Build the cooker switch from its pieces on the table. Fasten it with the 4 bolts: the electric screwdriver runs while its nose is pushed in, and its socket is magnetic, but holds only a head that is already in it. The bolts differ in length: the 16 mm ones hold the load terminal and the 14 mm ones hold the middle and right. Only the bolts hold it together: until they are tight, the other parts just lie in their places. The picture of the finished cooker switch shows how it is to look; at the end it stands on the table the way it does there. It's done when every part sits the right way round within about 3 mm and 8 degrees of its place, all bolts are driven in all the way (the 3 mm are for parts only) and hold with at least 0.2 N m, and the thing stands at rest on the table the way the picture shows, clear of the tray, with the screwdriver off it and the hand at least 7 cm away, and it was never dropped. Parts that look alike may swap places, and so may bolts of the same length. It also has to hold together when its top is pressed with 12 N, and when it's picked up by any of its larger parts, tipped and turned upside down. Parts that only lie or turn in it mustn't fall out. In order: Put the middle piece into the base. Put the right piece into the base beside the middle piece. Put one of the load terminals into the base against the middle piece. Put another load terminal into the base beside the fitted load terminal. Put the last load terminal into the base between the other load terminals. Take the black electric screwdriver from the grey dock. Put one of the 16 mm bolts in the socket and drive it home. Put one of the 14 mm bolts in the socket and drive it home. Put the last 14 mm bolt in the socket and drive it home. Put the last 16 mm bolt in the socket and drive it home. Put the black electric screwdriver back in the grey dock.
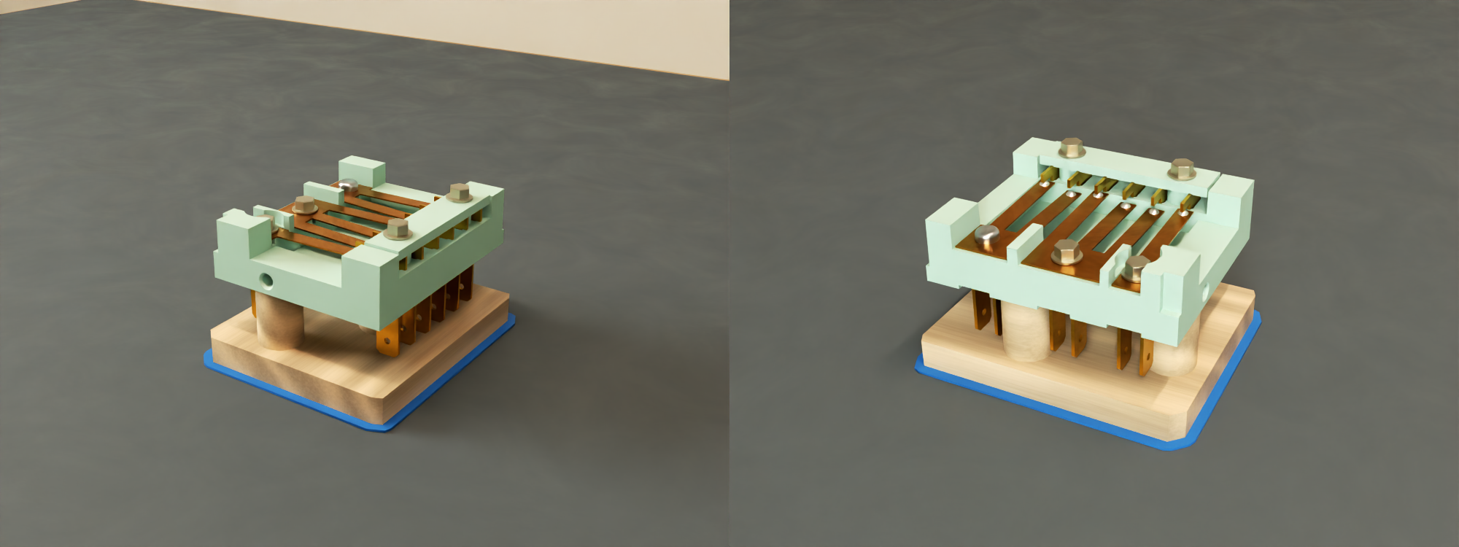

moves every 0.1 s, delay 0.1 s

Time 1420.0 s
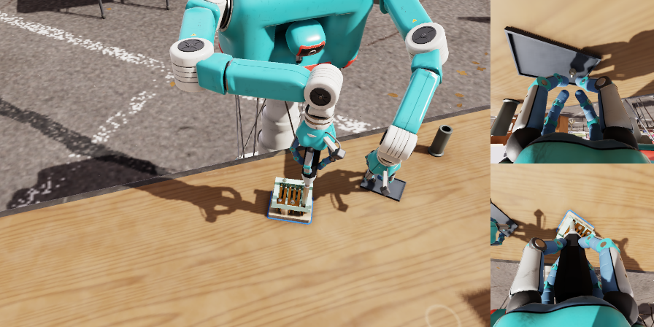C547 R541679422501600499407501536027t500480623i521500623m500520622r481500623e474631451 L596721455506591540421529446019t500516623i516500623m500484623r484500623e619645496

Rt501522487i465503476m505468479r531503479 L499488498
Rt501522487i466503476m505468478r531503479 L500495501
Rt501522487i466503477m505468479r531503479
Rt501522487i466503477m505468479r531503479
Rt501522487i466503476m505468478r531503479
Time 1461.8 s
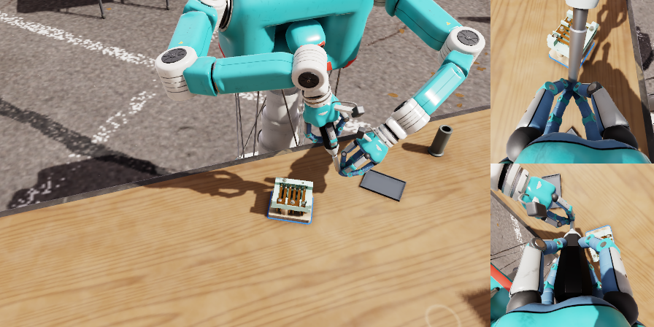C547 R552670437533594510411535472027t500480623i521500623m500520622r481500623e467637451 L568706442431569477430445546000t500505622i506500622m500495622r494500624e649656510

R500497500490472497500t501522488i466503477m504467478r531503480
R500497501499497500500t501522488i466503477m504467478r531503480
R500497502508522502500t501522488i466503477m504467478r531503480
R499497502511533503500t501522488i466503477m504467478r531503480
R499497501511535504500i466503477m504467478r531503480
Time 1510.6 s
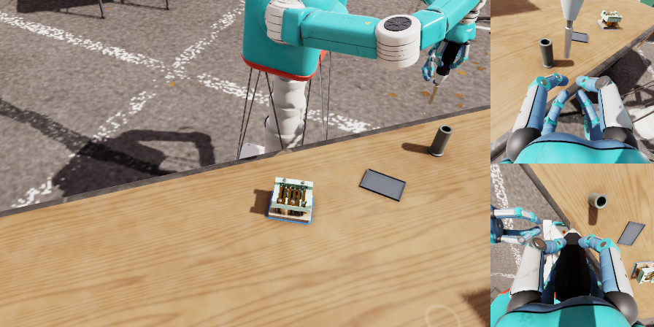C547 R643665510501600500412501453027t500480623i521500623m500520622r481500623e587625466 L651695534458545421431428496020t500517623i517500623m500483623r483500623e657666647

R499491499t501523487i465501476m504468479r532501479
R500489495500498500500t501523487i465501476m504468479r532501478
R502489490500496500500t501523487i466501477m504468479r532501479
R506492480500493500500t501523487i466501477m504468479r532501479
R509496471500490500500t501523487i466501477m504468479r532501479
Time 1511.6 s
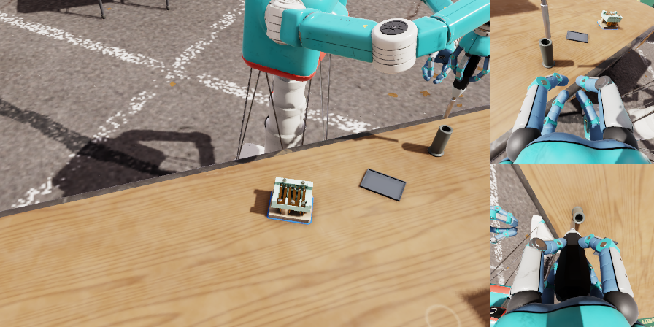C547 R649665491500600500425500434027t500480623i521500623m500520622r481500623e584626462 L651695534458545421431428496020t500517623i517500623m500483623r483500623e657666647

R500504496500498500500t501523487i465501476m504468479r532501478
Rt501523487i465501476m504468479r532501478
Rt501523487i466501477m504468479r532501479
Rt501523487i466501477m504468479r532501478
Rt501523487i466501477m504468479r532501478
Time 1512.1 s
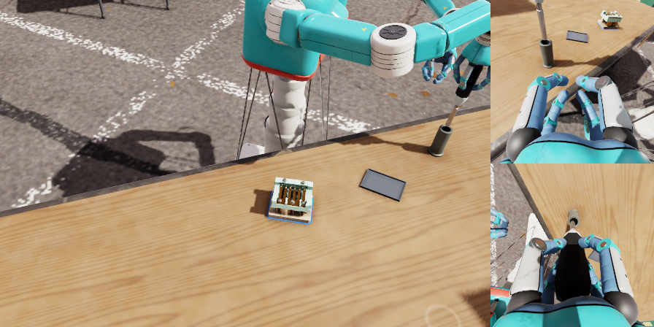C547 R651668487501600501428501430027t500480623i521500623m500520622r481500623e584627461 L651695534458545421431428496020t500517623i517500623m500483623r483500623e657666647

Rt501523487i465501476m504468479r532501478
Rt501523487i465501476m504468479r532501478
Rt501523487i466501477m504468479r532501478
Rt501523487i466501477m504468479r532501478
Rt501523487i466501477m504468479r532501478
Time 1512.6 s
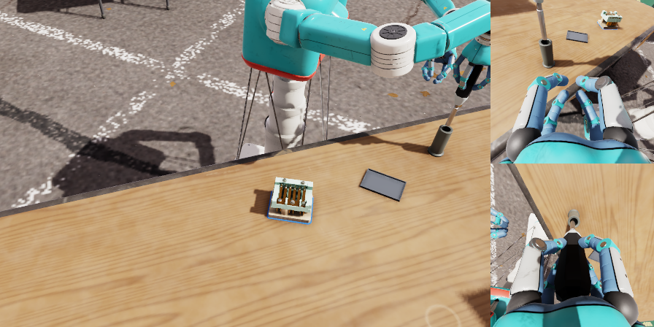C547 R651667487501600501428501430027t500480623i521500623m500520622r481500623e584627461 L651695534458545421431428496020t500517623i517500623m500483623r483500623e657666647

Ri465501476m504468479r532501478
Ri465501476m504468479r532501478
Rt501523487i466501477m504468479r532501478
Rt501523487i466501477m504468479r532501478
Rt501523487i466501477m504468479r532501478
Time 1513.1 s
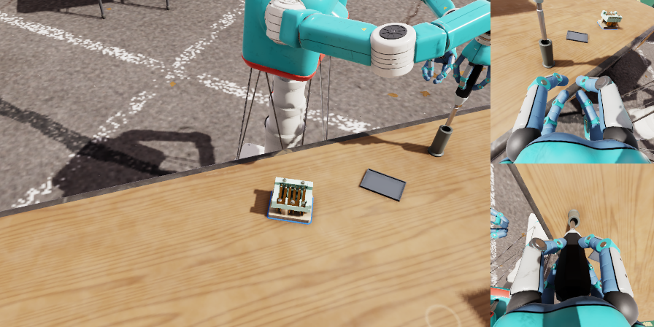C547 R651667487501600501428501430027t500480623i521500623m500520622r481500623e584627461 L651695534458545421431428496020t500517623i517500623m500483623r483500623e657666647

Rt501523487i465501477m504468479r532501478
Rt501523487i465501477m504468479r532501478
Rt501523487i466501477m504468479r532501478
Rt501523487i466501477m504468479r532501478
Rt501523487i466501477m504468479r532501478
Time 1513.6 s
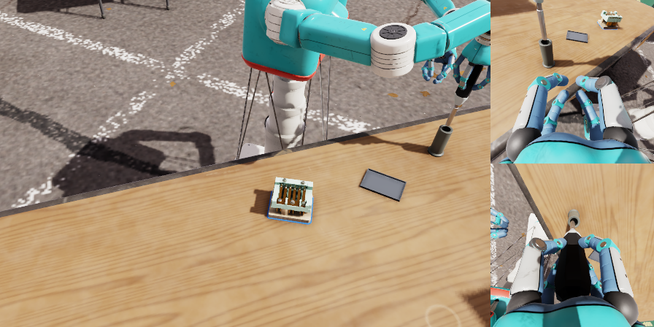C547 R651667487501600501428501430027t500480623i521500623m500520622r481500623e584627461 L651695534458545421431428496020t500517623i517500623m500483623r483500623e657666647

Rt501523487i465501477m504468479r532501478
Rt501523487i465501477m504468479r532501478
Rt501523487i466501477m504468479r532501478
R499498500t501523487i466501477m504468479r532501478
R499500499t501523487i466501477m504468479r532501478
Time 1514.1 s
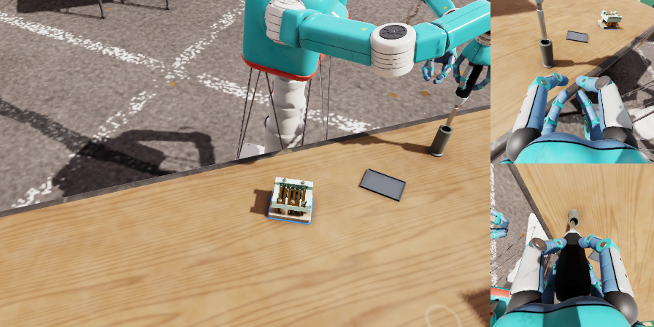C547 R651667487501600501428501430027t500480623i521500623m500520622r481500623e584627461 L651695534458545421431428496020t500517623i517500623m500483623r483500623e657666647

R498504498499500499500t501523487i465501477m504468479r532501478
R498509499499499499500t501523487i465501477m504468479r532501478
R498514499t501523487i466501477m504468479r532501478
R498519500t501523487i466501477m504468479r532501478
R499524500t501523487i466501477m504468479r532501478
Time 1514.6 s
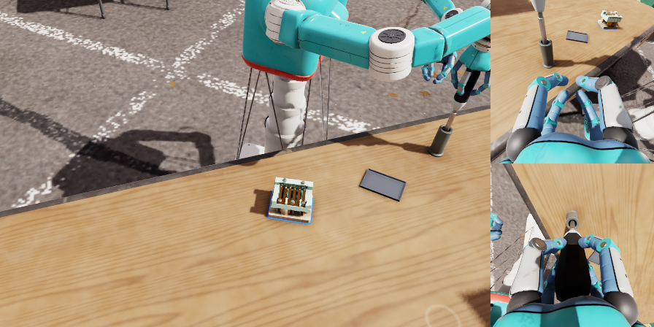C547 R650672487502600500429501430027t500480623i521500623m500520622r481500623e583630460 L651695534458545421431428496020t500517623i517500623m500483623r483500623e657666647

R499527500t501523487i466501477m504468479r532501478
R499527501t501523487i466501477m504468479r532501478
R498526501t501523487i466501477m504468479r532501478
R499519500t501523487i466501477m504468479r532501478
R500512500t501523487i466501477m504468479r532501478
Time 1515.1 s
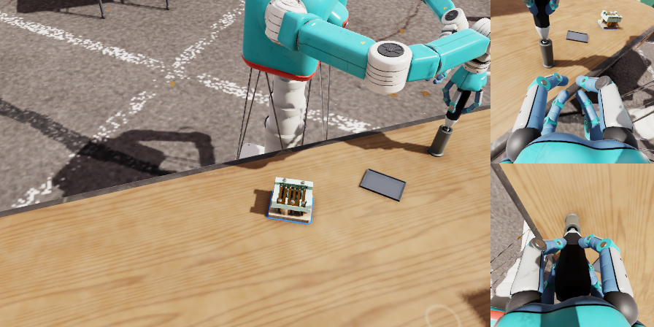C547 R650688486501600500429501430027t500480623i521500623m500520622r481500623e583638459 L651695534458545421431428496020t500517623i517500623m500483623r483500623e657666647

R500505501t501523487i466501477m504468479r532501478
R499502501t501523487i466501477m504468479r532501478
Rt501523487i466501477m504468479r532501478
Rt501523487i466501477m504468479r532501478
Rt501523487i466501477m504468479r532501478 L499499500
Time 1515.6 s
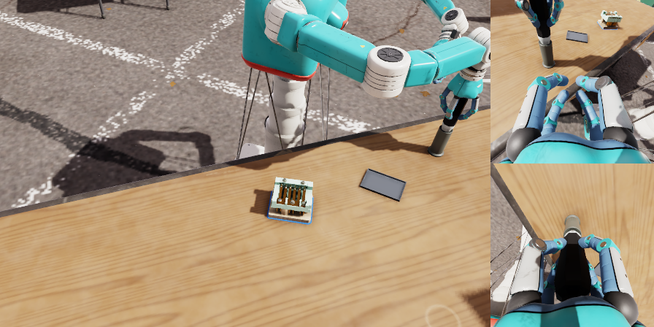C547 R650692486501600500429501430027t500480623i521500623m500520622r481500623e583640459 L651695534458545421431428496020t500517623i517500623m500483623r483500623e657666647

Rt501523487i466501477m504468479r532501478
Rt501523487i466501477m504468479r532501478
Rt501523487i466501477m504468479r532501478
Rt501523487i466501477m504468479r532501478
Rt501523487i466501477m504468479r532501478
R499500500t500513494i479501490m502481491r520501490
Rt500501499i498500499m500498499r502500499
Rt500499500i501500500m500501500r499500500
Rt500498500i502500500m500502500r498500500
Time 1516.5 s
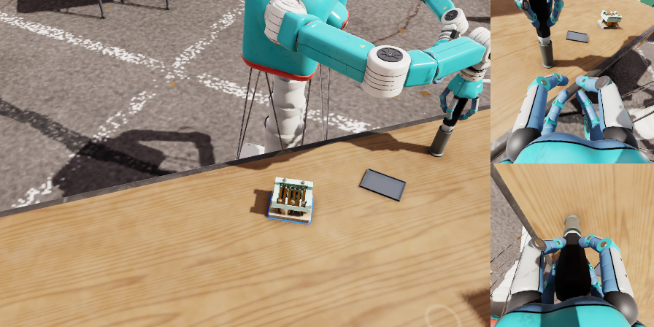C547 R650692486502600500429501430029t500478623i522500623m500521623r480500623e583640459 L651695534458545421431428496020t500517623i517500623m500483623r483500623e657666647

Rt500497500i503500500m500503500r497500500
Rt500493500i506500500m500507500r492500500
Rt500485500i515500500m500516500r482500500 L499498500
R499498501t500487500i513500500m500513500r485500500
Rt500492500r490500500
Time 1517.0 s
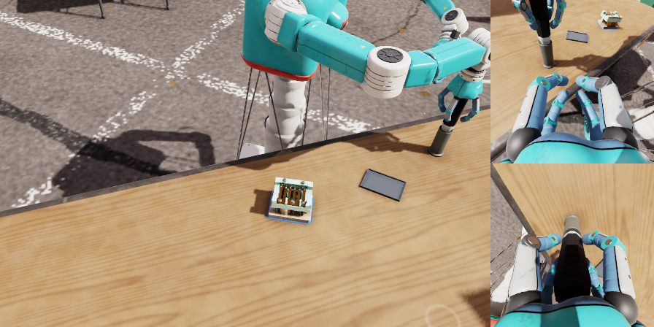C547 R650693486502600500429501430051t500467623i532500624m500531623r468500623e583640459 L651695534458545421431428496020t500517623i517500623m500483623r483500623e657666647

Rm500504500r497500500
Ri501500500
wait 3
R499496500
R499492500
R499485500
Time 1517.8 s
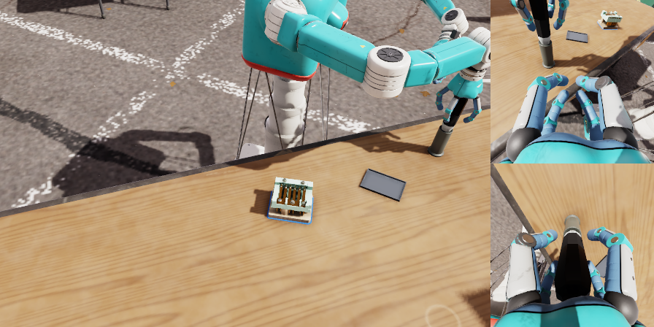C547 R650692486502600500429501430061t500463623i538500623m500537623r462500623e583640459 L651695534458545421431428496020t500517623i517500623m500483623r483500623e657666647

R499476501
R499468501
R500462501
R499462501
R498465501
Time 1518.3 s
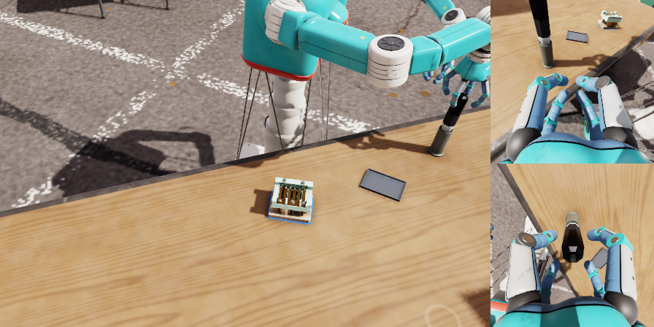C547 R650677487502600500429501430061t500463623i538500623m500537623r462500623e583633459 L651695534458545421431428496020t500517623i517500623m500483623r483500623e657666647

R498472500
R498481499
R499488499
hold
R499498501
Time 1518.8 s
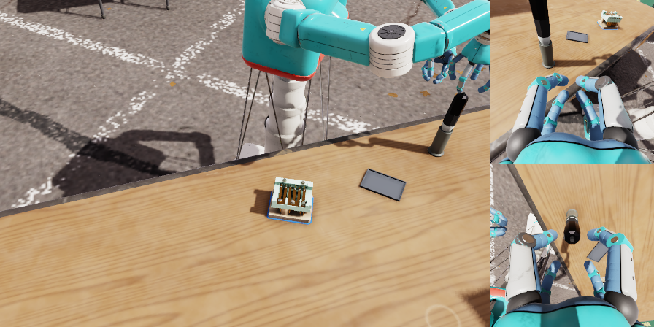C547 R650666486502600500429501430061t500463623i538500623m500537623r462500623e583627461 L651695534458545421431428496020t500517623i517500623m500483623r483500623e657666647

hold
hold
hold
hold
hold
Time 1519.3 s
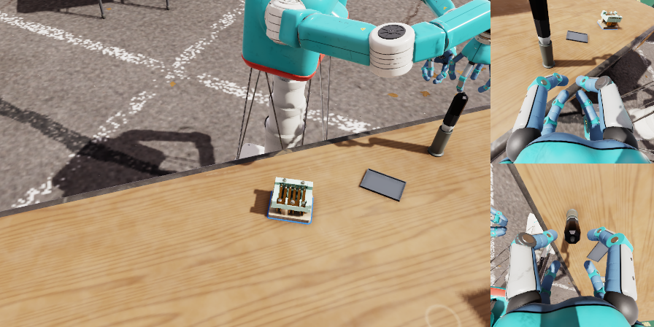C547 R650666486502600500429501430061t500463623i538500623m500537623r462500623e583627461 L651695534458545421431428496020t500517623i517500623m500483623r483500623e657666647

hold
hold
hold
hold
hold
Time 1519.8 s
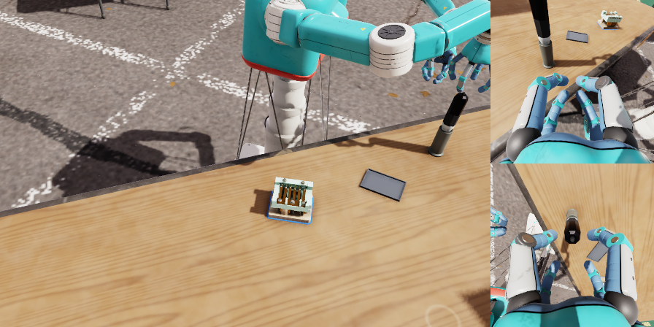C547 R650666486502600500429501430061t500463623i538500623m500537623r462500623e583627461 L651695534458545421431428496020t500517623i517500623m500483623r483500623e657666647

hold
hold
hold
hold
hold
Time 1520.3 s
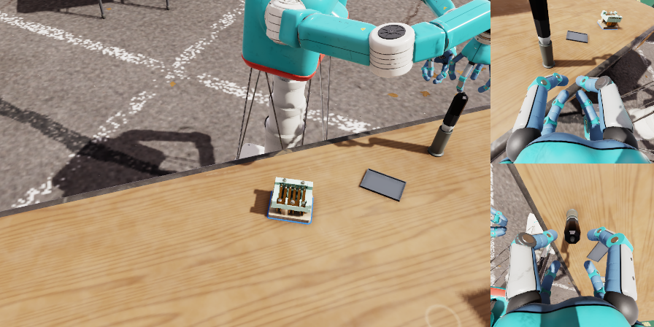C547 R650666486502600500429501430061t500463623i538500623m500537623r462500623e583627461 L651695534458545421431428496020t500517623i517500623m500483623r483500623e657666647

hold
hold
hold
hold
hold
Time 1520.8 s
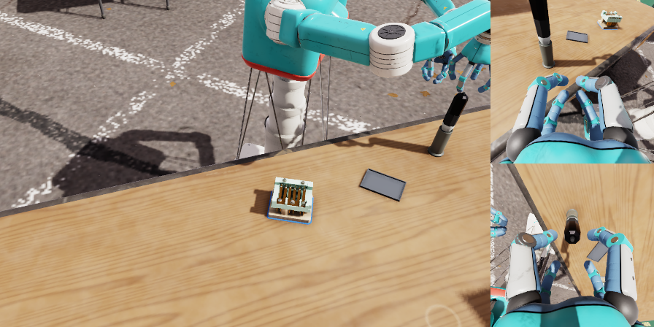C547 R650666486502600500429501430061t500463623i538500623m500537623r462500623e583627461 L651695534458545421431428496020t500517623i517500623m500483623r483500623e657666647

hold
hold
hold
hold
hold
